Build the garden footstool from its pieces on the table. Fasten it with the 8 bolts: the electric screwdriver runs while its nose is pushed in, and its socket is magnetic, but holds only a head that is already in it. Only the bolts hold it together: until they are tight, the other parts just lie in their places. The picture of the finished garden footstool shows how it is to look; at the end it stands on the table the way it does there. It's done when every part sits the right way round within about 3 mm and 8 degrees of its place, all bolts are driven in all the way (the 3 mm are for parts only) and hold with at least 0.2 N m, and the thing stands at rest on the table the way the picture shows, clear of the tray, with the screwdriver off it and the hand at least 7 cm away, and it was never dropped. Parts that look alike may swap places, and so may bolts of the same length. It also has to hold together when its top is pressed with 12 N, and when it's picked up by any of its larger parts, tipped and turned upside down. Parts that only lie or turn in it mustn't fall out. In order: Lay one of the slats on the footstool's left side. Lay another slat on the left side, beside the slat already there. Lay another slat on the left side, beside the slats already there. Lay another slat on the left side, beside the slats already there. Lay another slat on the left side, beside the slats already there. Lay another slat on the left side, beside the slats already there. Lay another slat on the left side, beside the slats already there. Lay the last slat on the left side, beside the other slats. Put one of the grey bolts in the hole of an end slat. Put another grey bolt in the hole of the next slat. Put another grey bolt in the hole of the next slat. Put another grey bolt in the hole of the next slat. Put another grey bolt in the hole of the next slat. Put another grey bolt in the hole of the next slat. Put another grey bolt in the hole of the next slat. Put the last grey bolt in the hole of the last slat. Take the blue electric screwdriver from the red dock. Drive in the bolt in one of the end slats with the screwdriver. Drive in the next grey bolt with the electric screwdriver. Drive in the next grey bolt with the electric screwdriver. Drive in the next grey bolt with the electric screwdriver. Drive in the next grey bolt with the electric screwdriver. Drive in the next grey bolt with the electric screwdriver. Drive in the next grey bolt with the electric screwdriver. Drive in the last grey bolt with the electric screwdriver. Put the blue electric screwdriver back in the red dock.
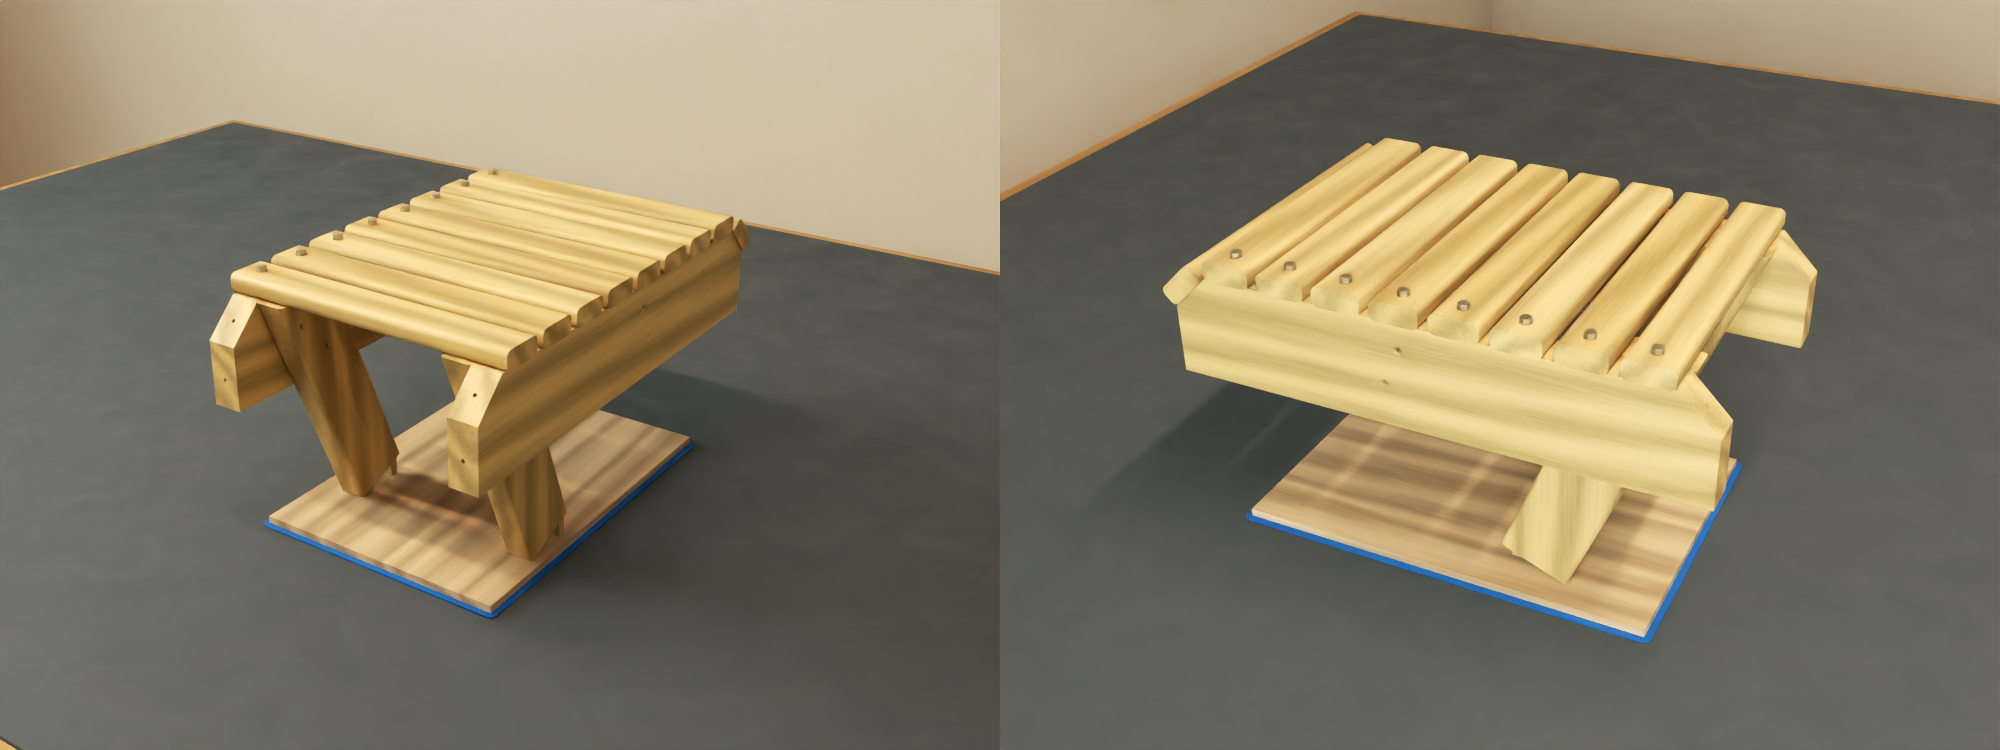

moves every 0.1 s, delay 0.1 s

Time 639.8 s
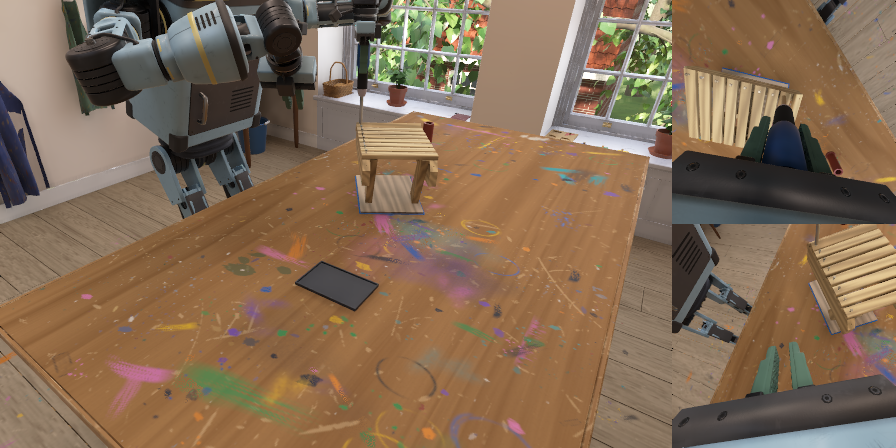C530 R479566490506578562600499491015e402540442 L521561566500600498498502600036e534526641

L501497502503500501500
L501493502
L500490501
L498488500e499488500
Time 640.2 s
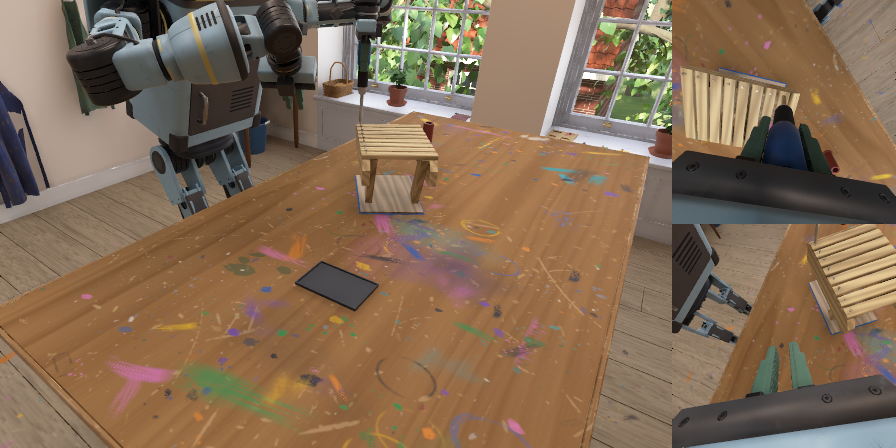C530 R479566490506578562600499491015e402540442 L521559566499600500498500600036e534525639

L492494500e498486502
L488500501
L492502500
hold
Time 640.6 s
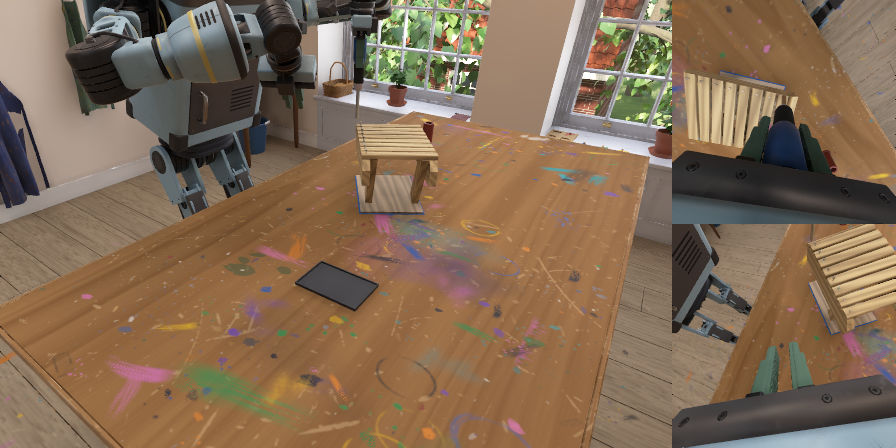C530 R479566490506578562600499491015e402540443 L517558567500600500498500600036e533521640

hold
L500499500
hold
hold
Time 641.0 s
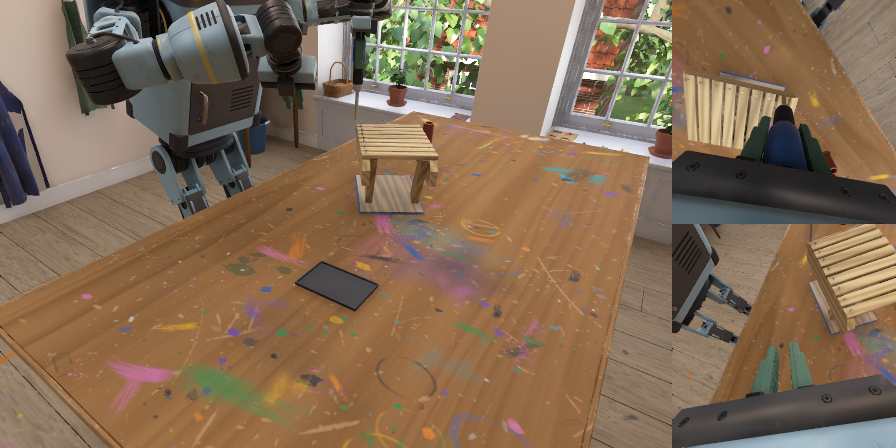C530 R479566490506578562600499491015e402540443 L517558566499600500498500600036e533521640

hold
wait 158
L501499500
L503499501
L505500501
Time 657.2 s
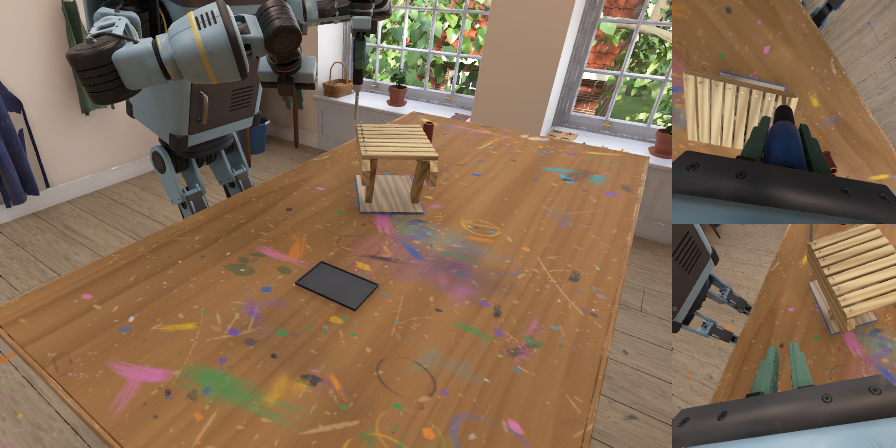C530 R479566490506578562600499491015e402540443 L518558566500600500498500600036e533522640

L506500501499500500500
L506500500
L505499500
L503500500
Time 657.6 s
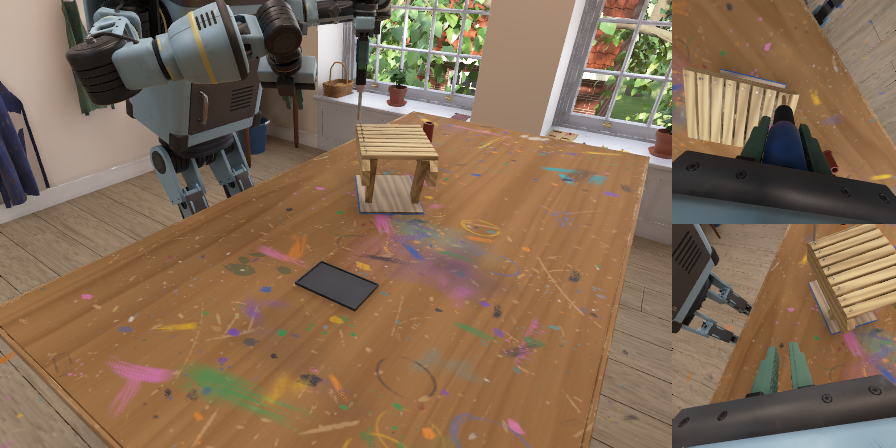C530 R479566490506578562600499491015e402540443 L520559567499600499498501600036e533522641

L501502500
L500503500
hold
L500501500
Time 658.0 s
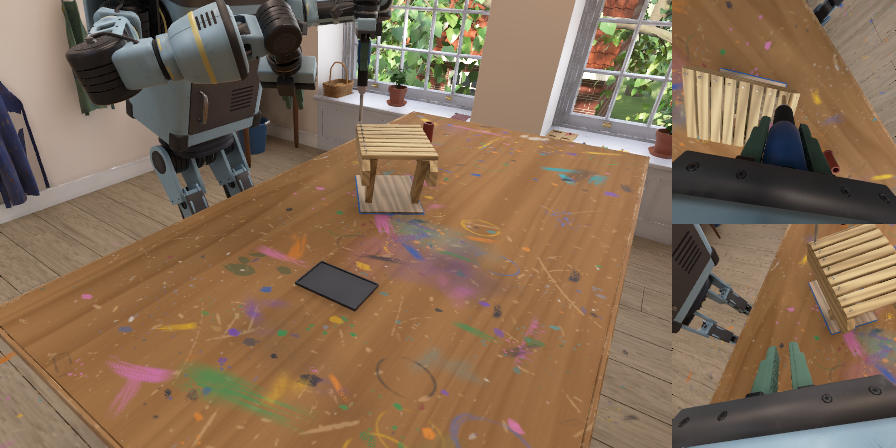C530 R479566490506578562600499491015e402540443 L521560567499600499498501600036e533523641

hold
L499501500
L499501500
L500499500
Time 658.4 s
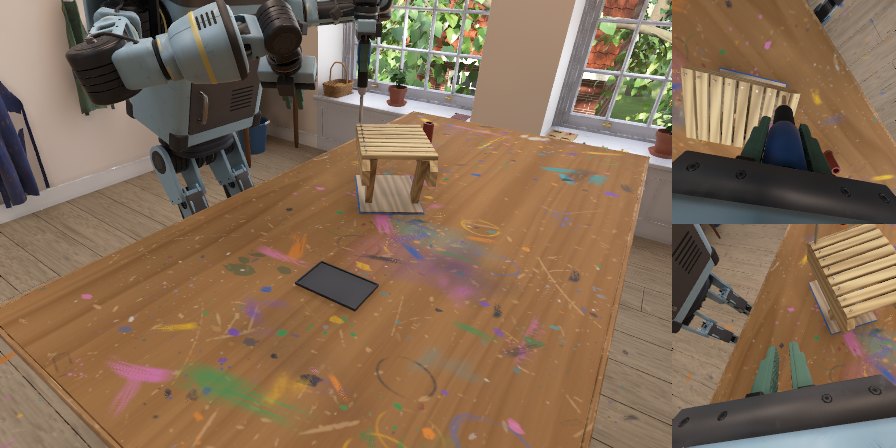C530 R479566490506578562600499491015e402540443 L521560567500600499498501600036e533523641

hold
L500499500
hold
hold
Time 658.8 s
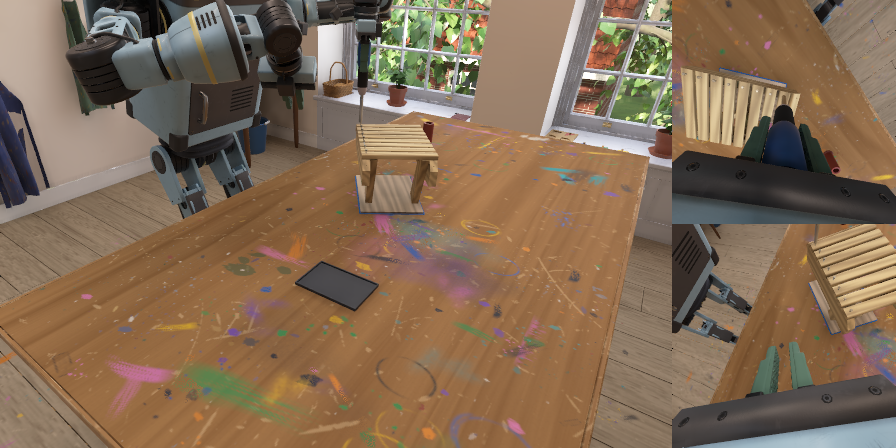C530 R479566490506578562600500491015e402540443 L521560567500600499498501600036e533523641

hold
hold
hold
hold
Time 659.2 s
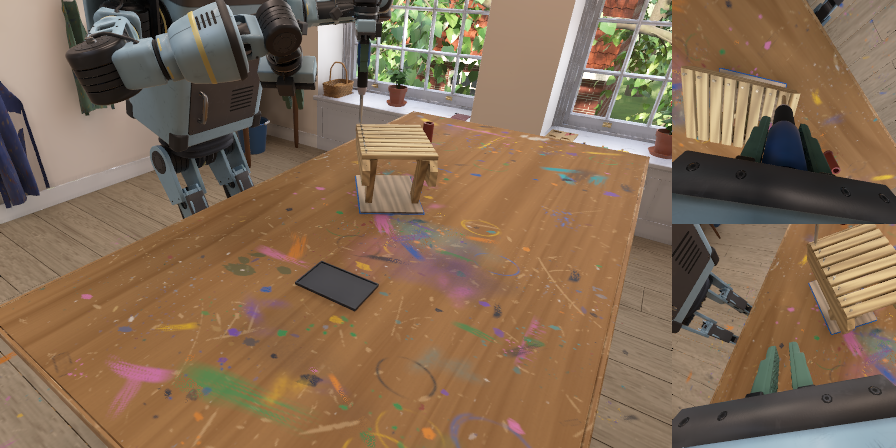C530 R479566490506578562600499491015e402540443 L521560567500600499498501600036e533523641

hold
L500501500
L500502501
L500503501
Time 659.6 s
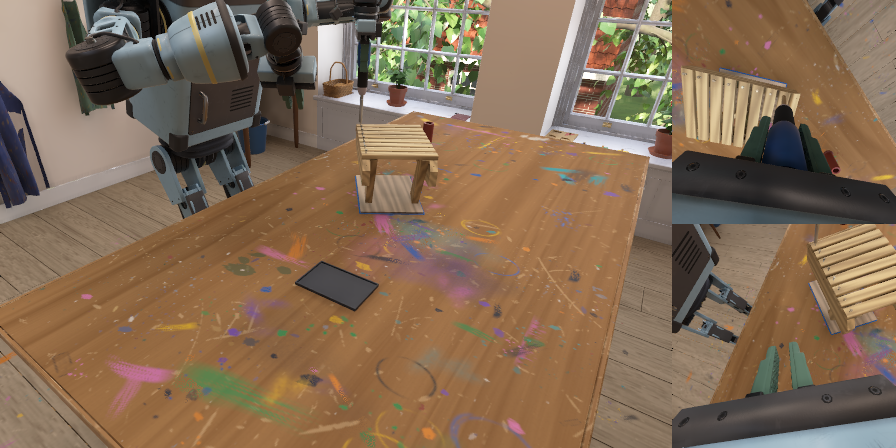C530 R479566490506578562600499491015e402540443 L521560567500600499498501600036e533523641

L500504501
L500504500
hold
L500503500
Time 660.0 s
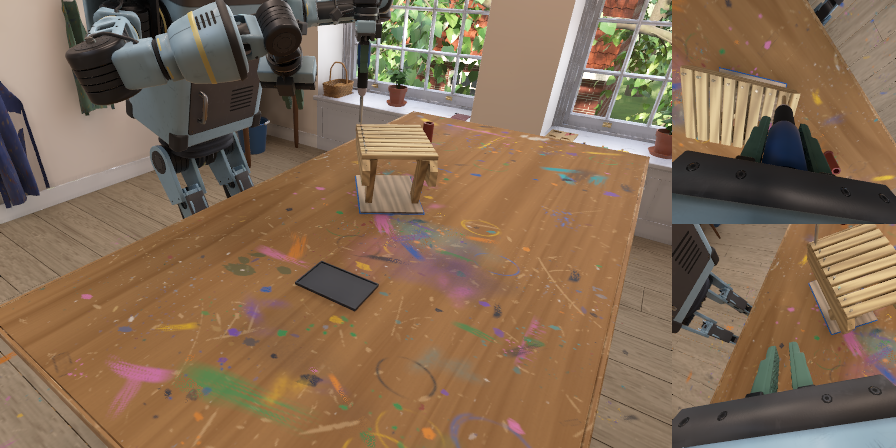C530 R479566490506578562600499491015e402540443 L521561567500600499498501600036e533523641

hold
hold
L500503501
hold
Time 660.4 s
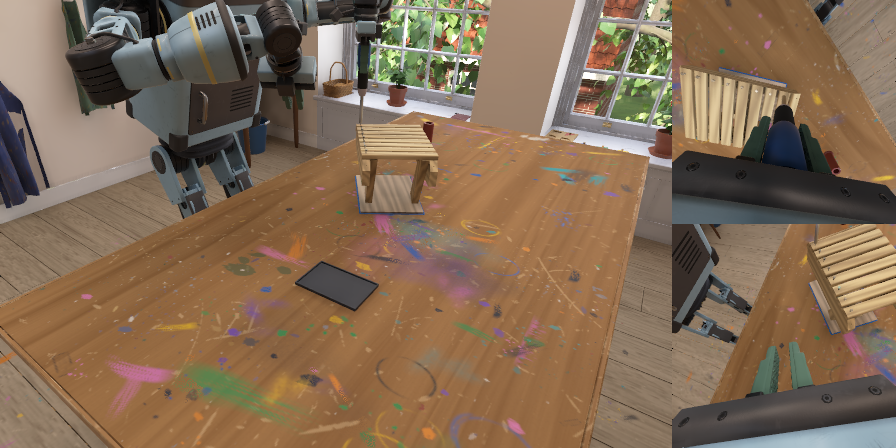C530 R479566490506578562600499491015e402540443 L521561567500600499498501600036e533524641

hold
hold
hold
hold
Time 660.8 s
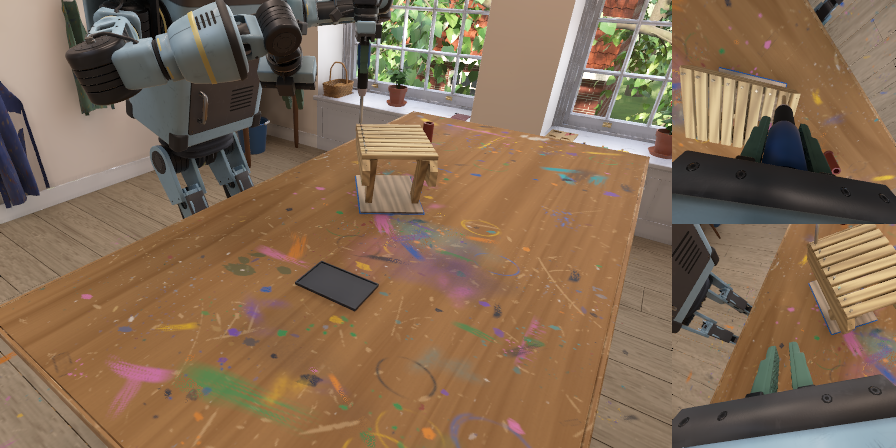C530 R479566490506578562600499491015e402540443 L521561567500600499498501600036e533524642

hold
L500503500
L500504500
L500504500
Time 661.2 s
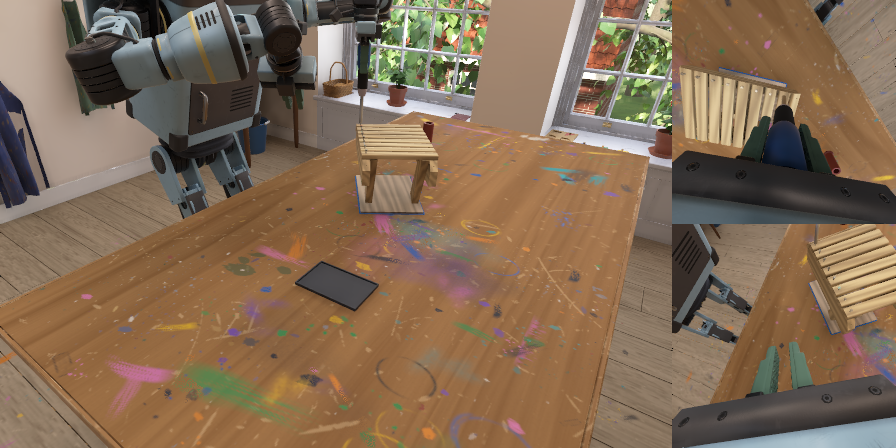C530 R479566490506578562600499491015e402540443 L521561567500600499498501600036e533524642

L500504500
hold
L500504500
hold
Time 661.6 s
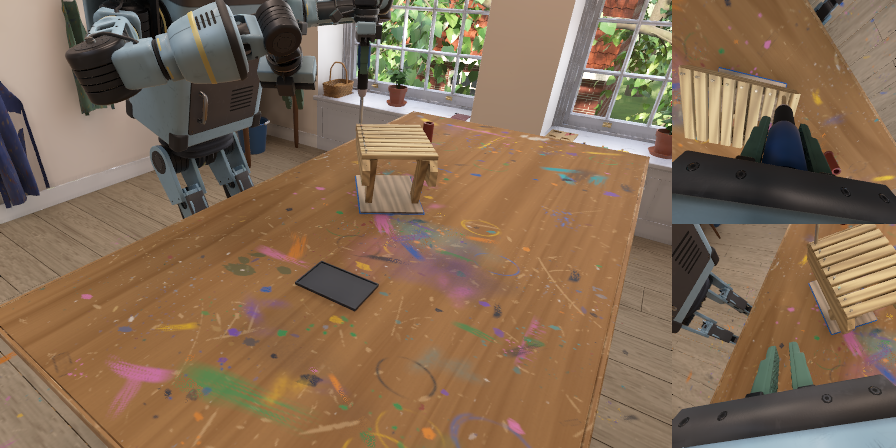C530 R479566490506578562600499491015e402540443 L521562567500600499498501600036e533524641

L499505500
hold
L500504500
hold
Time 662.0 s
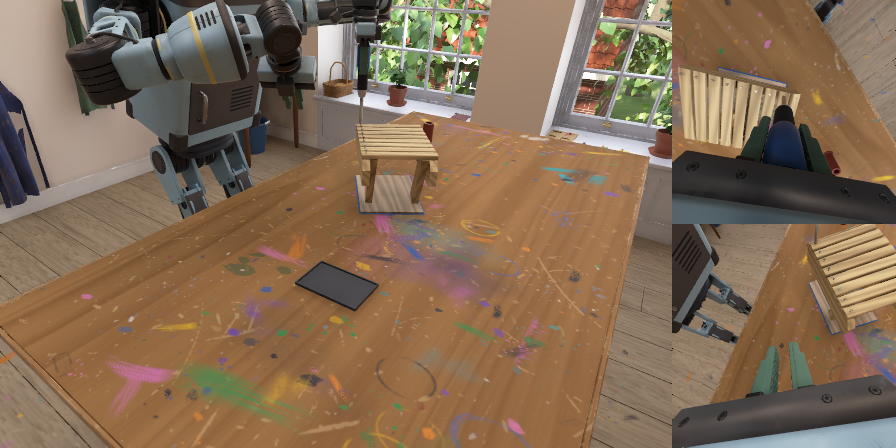C530 R479566490506578562600499491015e402540443 L521562567500600499498501600036e533524641

L500504500
L500505500
hold
hold
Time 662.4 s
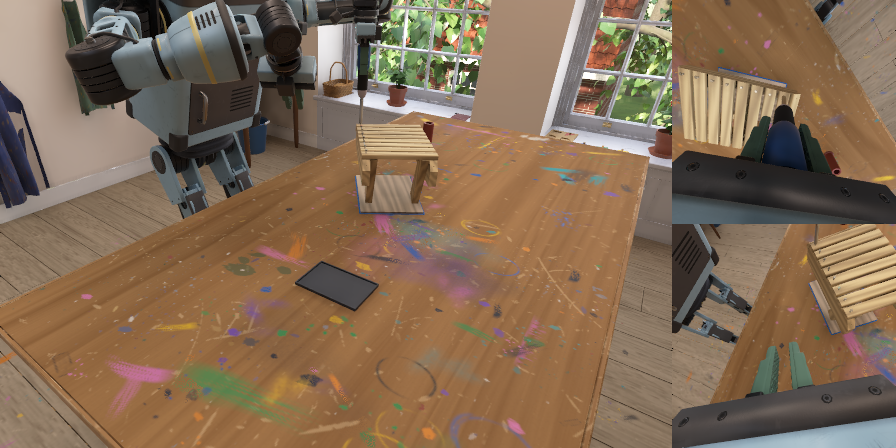C530 R479566490506578562600499491015e402540443 L521562567500600499498501600036e533524641

hold
L500505500
hold
hold
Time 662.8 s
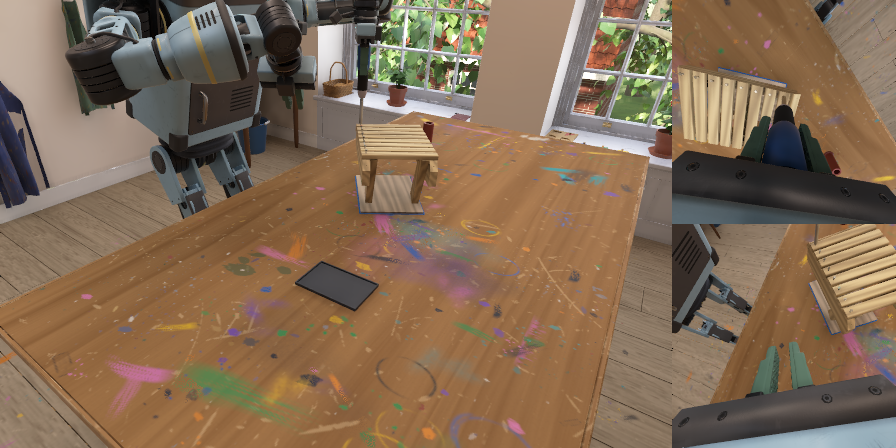C530 R479566490506578562600499491015e402540443 L521563567500600499498501600036e533524641

hold
L500505500
hold
hold
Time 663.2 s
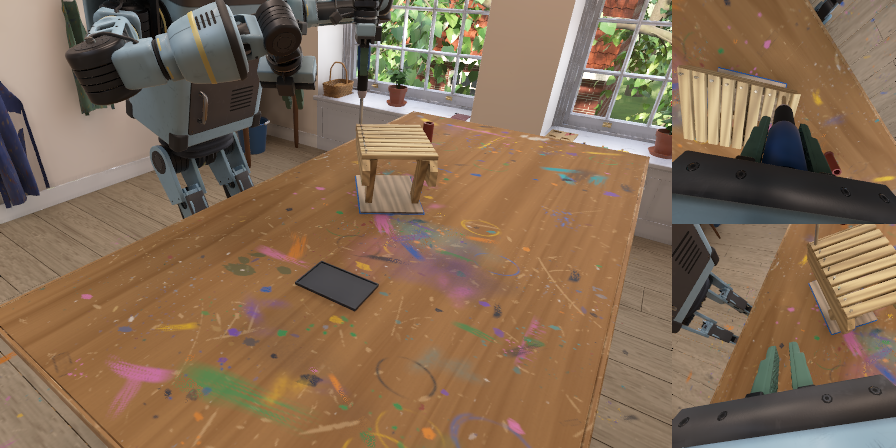C530 R479566490506578562600499491015e402540443 L521563567500600499498501600036e533524642

L500505500
hold
hold
L500505500
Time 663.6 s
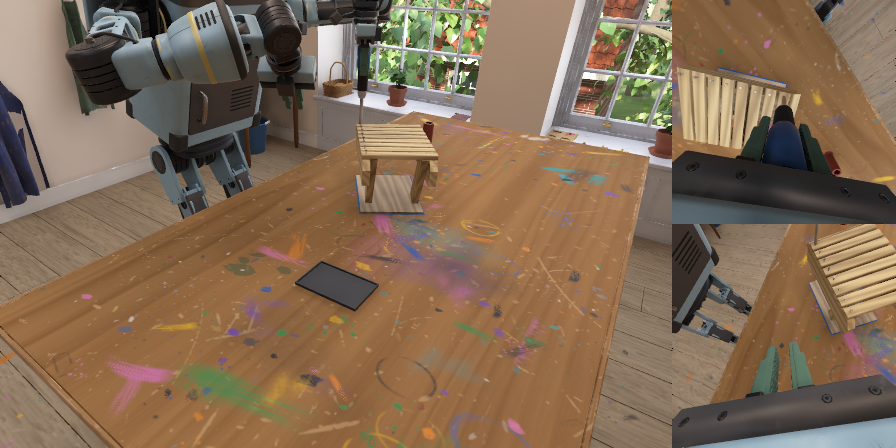C530 R479566490506578562600499491015e402540443 L521563567500600499498501600036e533524642

hold
hold
L500505500
hold
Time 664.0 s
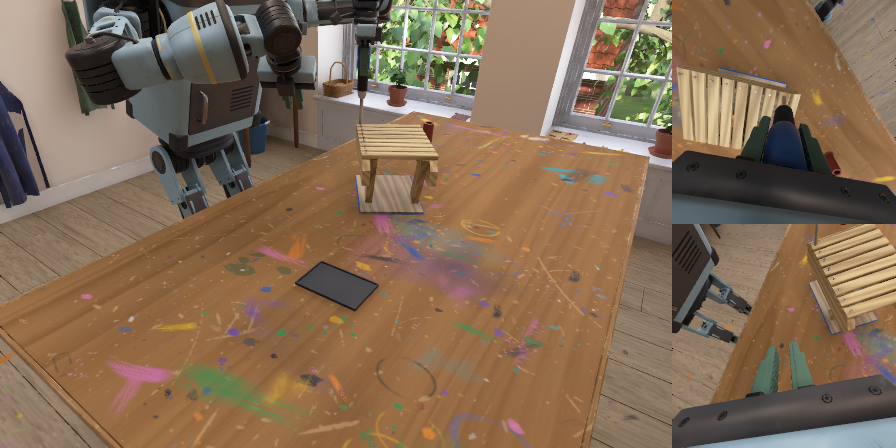C530 R479566490506578562600499491015e402540443 L521563567500600499498501600036e533524642

hold
L500505500
hold
L500505500
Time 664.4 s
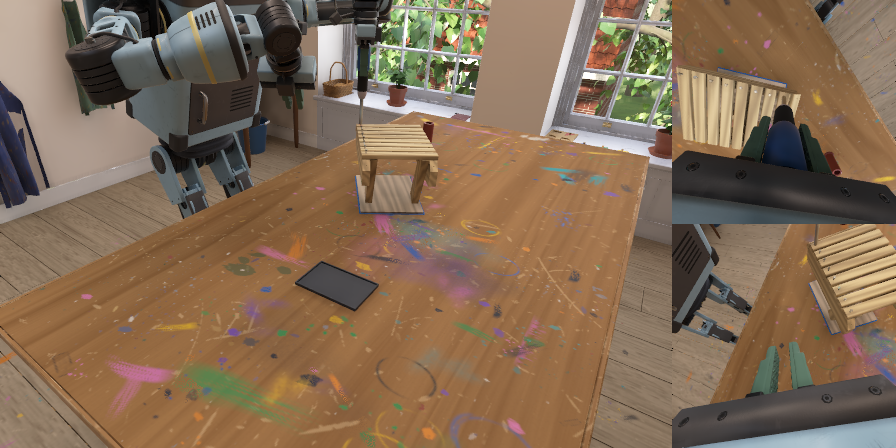C530 R479566490506578562600499491015e402540443 L521563567500600499498501600036e533525642

hold
L500505500
hold
L500505500
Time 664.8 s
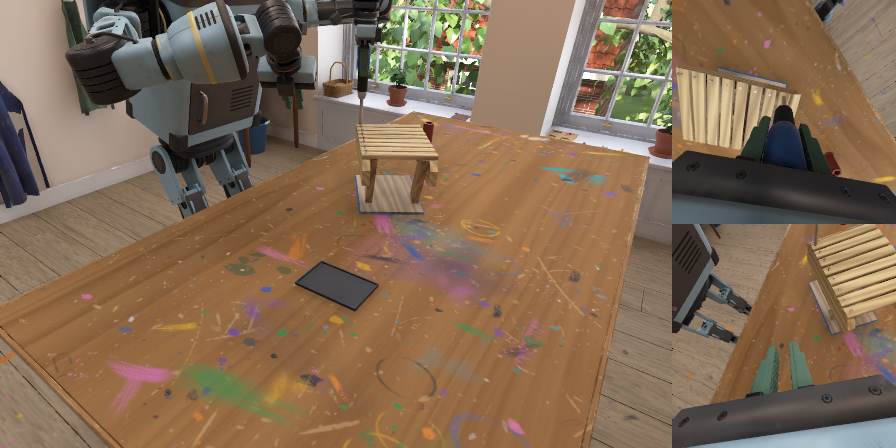C530 R479566490506578562600499491015e402540443 L521563567500600499498501600036e533525642

hold
L500505500
hold
L500505500
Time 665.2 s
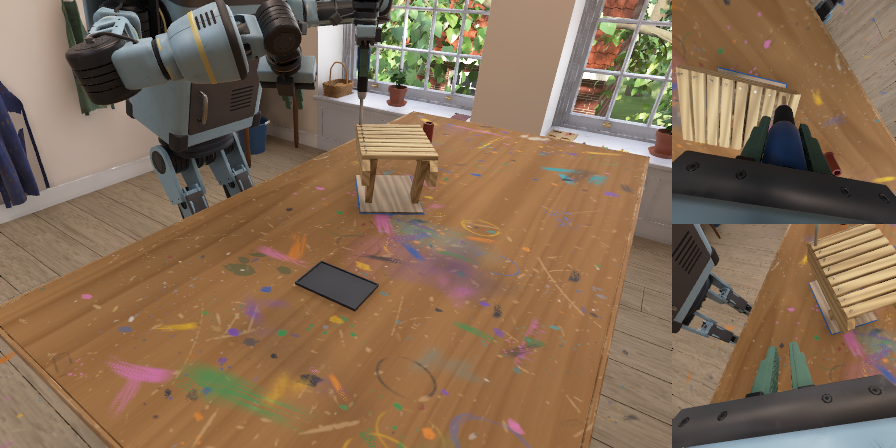C530 R479566490506578562600499491015e402540443 L521564567500600499498501600036e533525642

hold
hold
hold
hold
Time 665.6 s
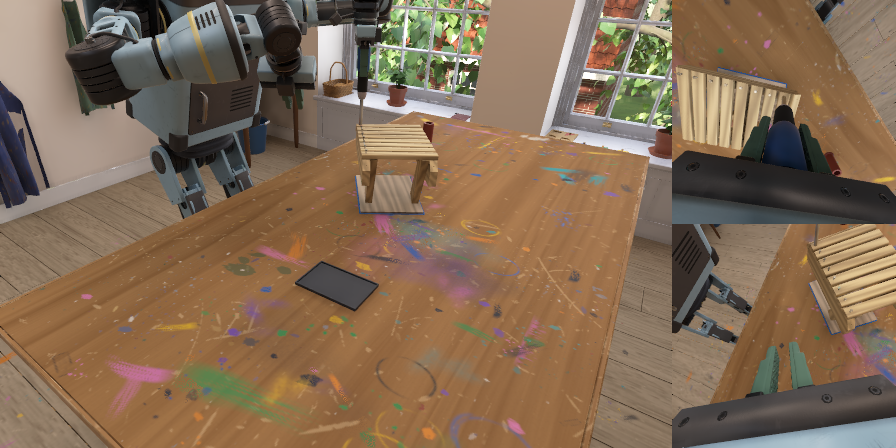C530 R479566490506578562600499491015e402540443 L521564567500600499498501600036e533525642

hold
Le500575477
hold
hold
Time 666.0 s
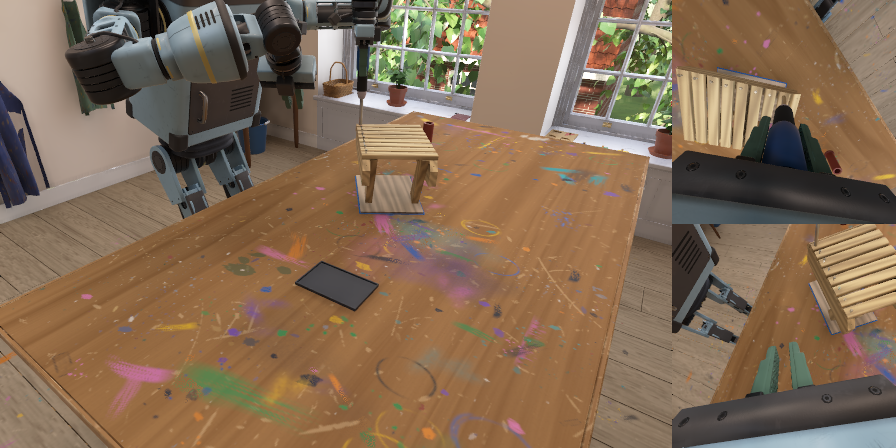C530 R479566490506578562600499491015e402540443 L520563566501600500500500600036e534537636

L502506502
L500504501
hold
hold
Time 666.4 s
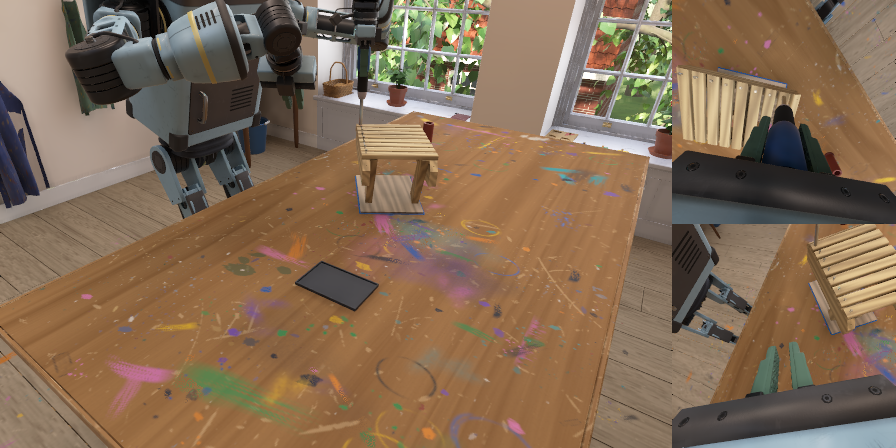C530 R479566490506578562600499491015e402540443 L521564567500600499498501600036e533543635

L500505500
hold
hold
hold
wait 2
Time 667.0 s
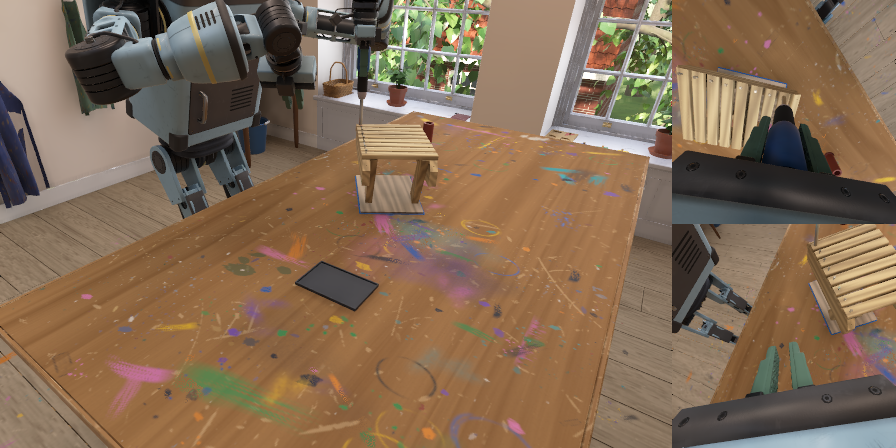C530 R479566490506578562600499491015e402540443 L521564567500600499498501600036e533543635

hold
hold
hold
hold
hold
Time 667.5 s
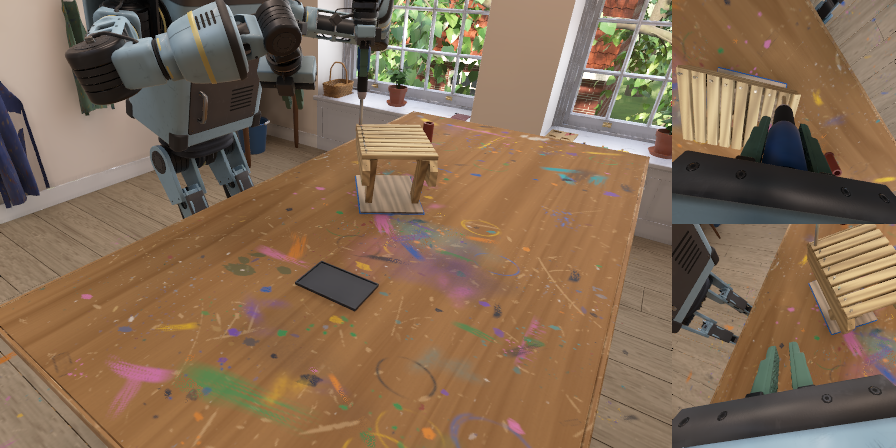C530 R479566490506578562600499491015e402540443 L521564567500600499498501600036e533543635

hold
hold
hold
hold
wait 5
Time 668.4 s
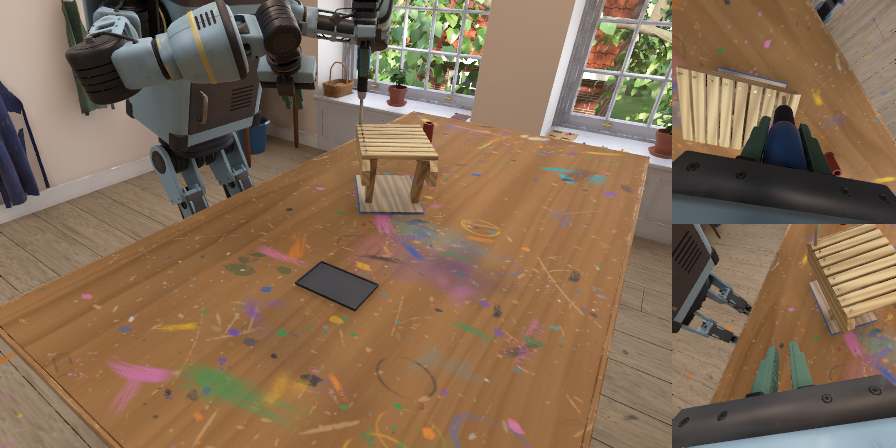C530 R479566490506578562600499491015e402540443 L521564567500600499498501600036e533543635

hold
hold
hold
hold
hold
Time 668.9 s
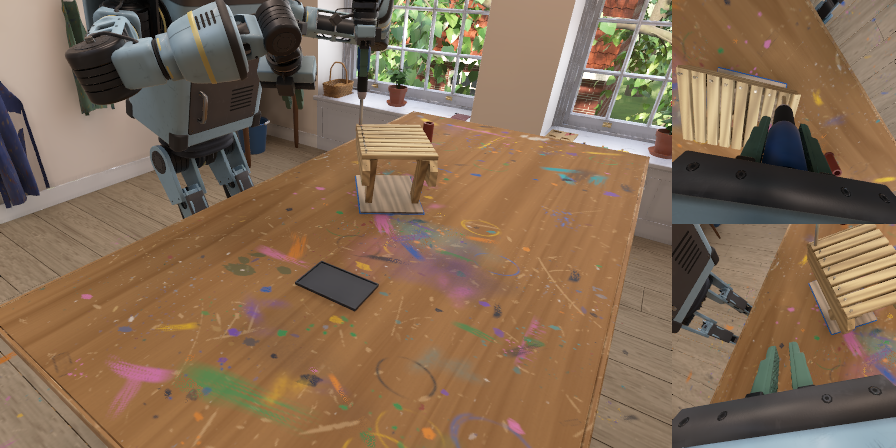C530 R479566490506578562600499491015e402540443 L521564567500600499498501600036e533543635

hold
hold
hold
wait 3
L500501500
